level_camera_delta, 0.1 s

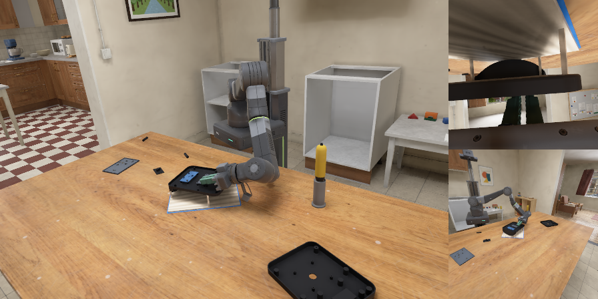R -113 549 995, -85 33 41, -43 1 -90, 6. Base. Camera 630, -3 40 92, 100 8 0

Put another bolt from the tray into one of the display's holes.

R500500500500500500498
